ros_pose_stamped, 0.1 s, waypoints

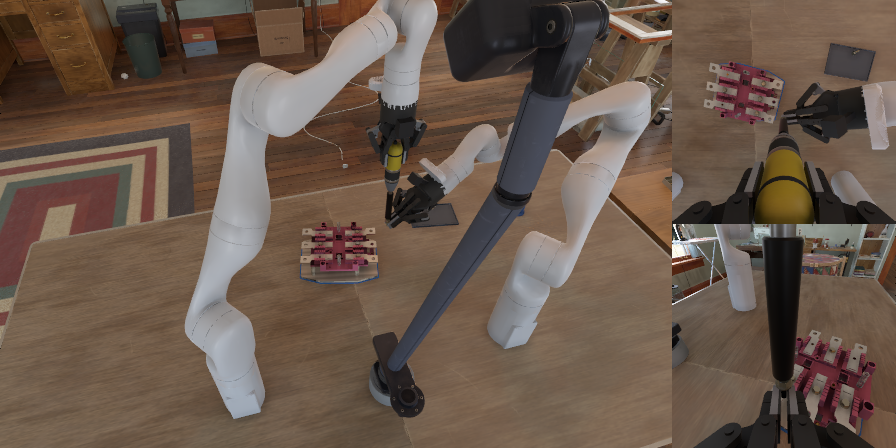R 354 -123 171, -23 86 -46, 97 26 0, 5. L 349 -100 388, 1 -1 -100, 0 -100 1, 35. Camera -408 223 989, 68 -17 -71, -25 -97 -1
right_pose: {position: {x: 0.3542, y: -0.1230, z: 0.1707}, orientation: {x: -0.520, y: -0.678, z: -0.317, w: 0.412}}
right_gripper: {position: 0.0047}
left_pose: {position: {x: 0.3489, y: -0.1004, z: 0.3879}, orientation: {x: 1.000, y: 0.000, z: 0.003, w: 0.003}}
left_gripper: {position: 0.0355}

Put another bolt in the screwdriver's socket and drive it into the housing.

right_pose: {position: {x: 0.3543, y: -0.1233, z: 0.1794}, orientation: {x: -0.521, y: -0.676, z: -0.317, w: 0.414}}
right_gripper: {position: 0.0000}
left_pose: {position: {x: 0.3486, y: -0.1006, z: 0.3891}, orientation: {x: 1.000, y: 0.003, z: -0.002, w: 0.000}}
left_gripper: {position: 0.0000}
